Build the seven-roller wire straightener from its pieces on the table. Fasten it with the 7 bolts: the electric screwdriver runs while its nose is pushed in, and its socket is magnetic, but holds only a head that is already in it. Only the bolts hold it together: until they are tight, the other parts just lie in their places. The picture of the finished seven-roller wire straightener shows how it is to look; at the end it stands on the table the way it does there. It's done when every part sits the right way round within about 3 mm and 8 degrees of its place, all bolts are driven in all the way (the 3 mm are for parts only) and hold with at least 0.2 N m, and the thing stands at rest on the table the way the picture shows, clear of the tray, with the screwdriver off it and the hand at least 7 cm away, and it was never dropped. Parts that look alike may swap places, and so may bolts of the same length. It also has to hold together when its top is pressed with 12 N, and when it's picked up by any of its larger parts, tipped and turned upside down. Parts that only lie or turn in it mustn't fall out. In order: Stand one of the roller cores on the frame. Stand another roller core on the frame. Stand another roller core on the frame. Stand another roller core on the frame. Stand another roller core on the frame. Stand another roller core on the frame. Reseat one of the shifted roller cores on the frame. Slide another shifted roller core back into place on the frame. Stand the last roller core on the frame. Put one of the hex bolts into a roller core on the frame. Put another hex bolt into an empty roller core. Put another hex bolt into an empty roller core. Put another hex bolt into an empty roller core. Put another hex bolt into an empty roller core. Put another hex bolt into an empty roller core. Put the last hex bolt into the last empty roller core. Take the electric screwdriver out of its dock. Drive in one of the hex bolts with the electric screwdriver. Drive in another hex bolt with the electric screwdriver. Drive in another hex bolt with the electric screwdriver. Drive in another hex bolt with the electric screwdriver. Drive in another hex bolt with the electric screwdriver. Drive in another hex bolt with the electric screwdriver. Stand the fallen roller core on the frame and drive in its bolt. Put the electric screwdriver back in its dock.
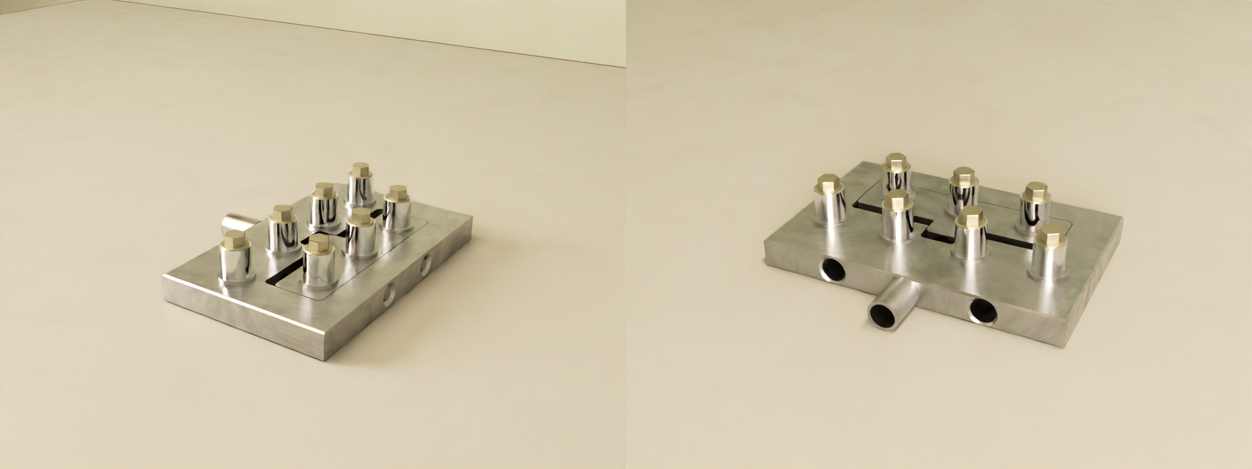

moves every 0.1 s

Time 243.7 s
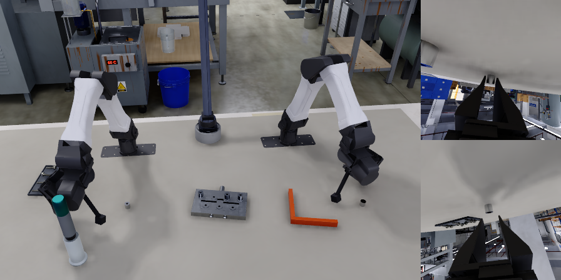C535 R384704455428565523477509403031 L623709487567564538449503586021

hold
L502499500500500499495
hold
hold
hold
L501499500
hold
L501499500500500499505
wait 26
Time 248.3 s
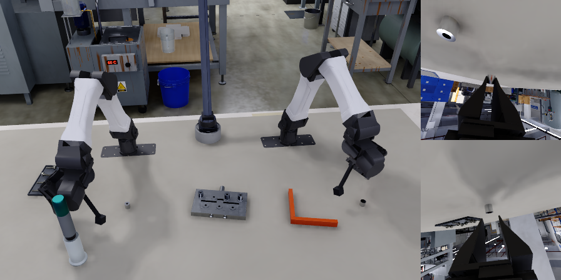C535 R384704455428565523477509403031 L622701484564568536450501586015

L471503497507507529500
L468505497506508532500
L467505497505509532500
L466504497504509533500
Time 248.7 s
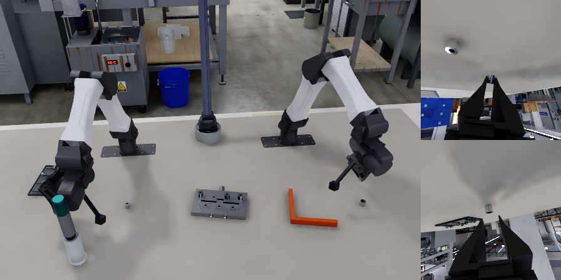C535 R384704455428565523477509403031 L616702482548580536456486589015

L466503497503510533500
L465502496502510533500
L465502497500510533500
L465501497499510532500
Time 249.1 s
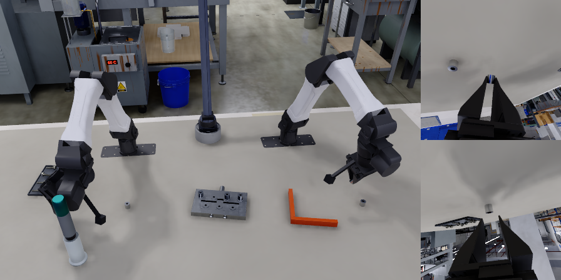C535 R384704455428565523477509403031 L609703480528590534469475591015

L465501497497511532500
L465500496496511531500
L465499495494511531500
L466499495493511531500
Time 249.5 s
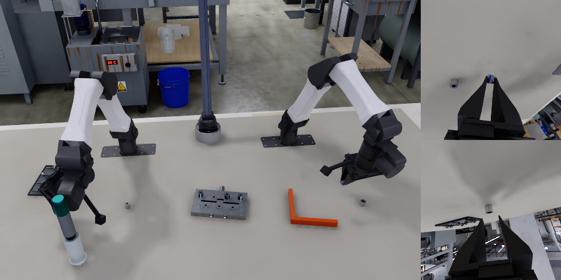C535 R384704455428565523477509403031 L601703479505595530484471594015

L466498495491510531500
L466498495490510530500
L466497496488510529500
L467498496487510529500
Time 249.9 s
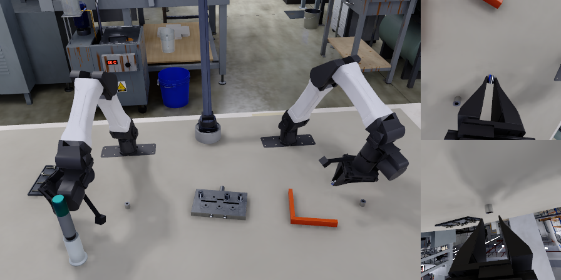C535 R384704455428565523477509403031 L593703478482595524499475597015

L468498495485509528500
L470499494484508527500
L474503493484507523500
L478507493485505519500
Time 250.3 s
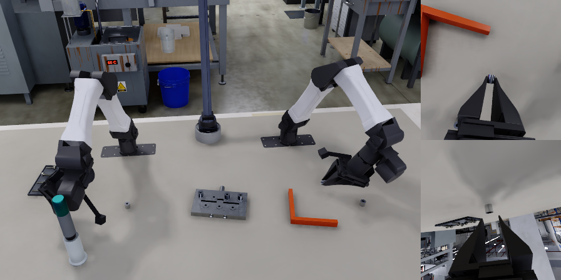C535 R384704455428565523477509403031 L585703478461591517510486599015

L485510493488504513500
L491511493
L496510493493502505500
hold
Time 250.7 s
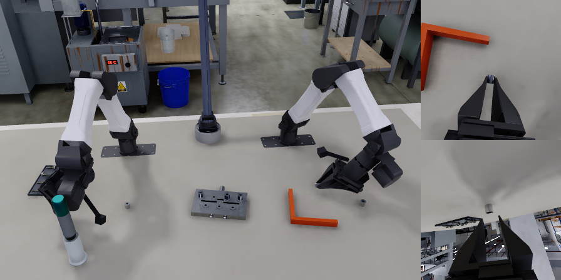C535 R384704455428565523477509403031 L581706478452587511514495599015

hold
hold
hold
L499501498
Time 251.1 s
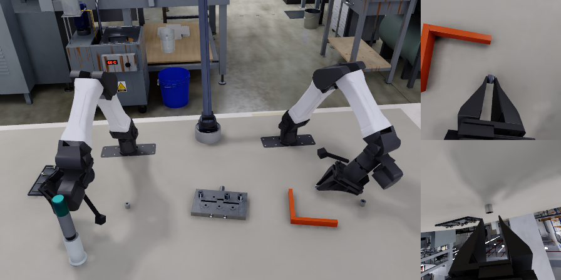C535 R384704455428565523477509403031 L581707477451587510515497599015

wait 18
L499501499
L499502499
L499503498
L498505498
L497507498
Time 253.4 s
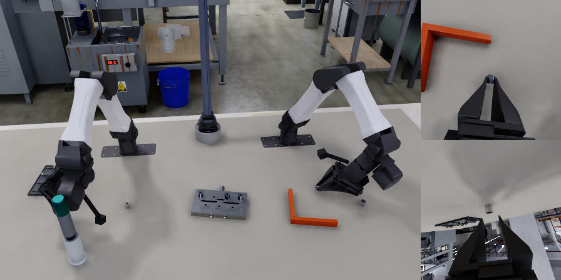C535 R384704455428565523477509403031 L581708477451587510515497599015

L497508498
L497509497
L498508497
L498507496
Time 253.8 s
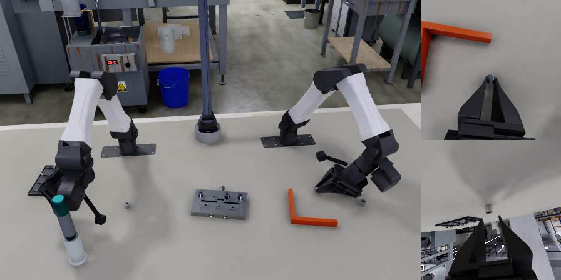C535 R384704455428565523477509403031 L580710477451587510515497599015

hold
hold
L499503497
hold
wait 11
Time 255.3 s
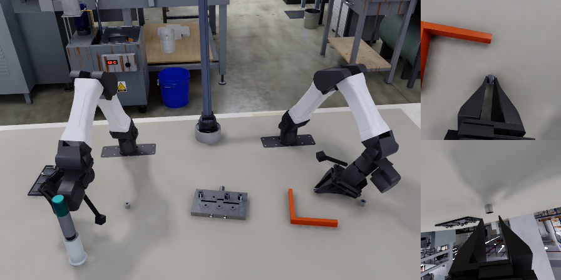C535 R384704455428565523477509403031 L580710477451586510515497599015

L500503497499499500515
L500503497499499500503
L500503497499499500495
hold
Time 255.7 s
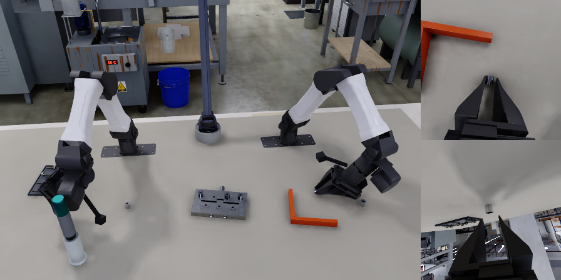C535 R384704455428565523477509403031 L580711477451587509515498599020

hold
hold
hold
hold
L499501499500500500510
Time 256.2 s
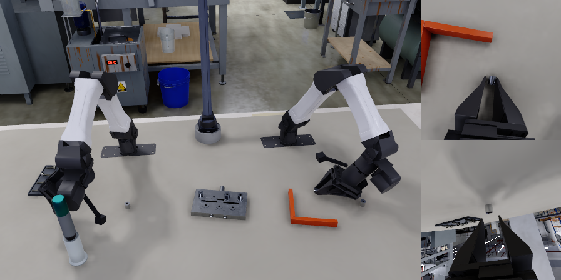C535 R384704455428565523477509403031 L580711476451587509515498599020

hold
hold
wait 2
L500499499
L500497498
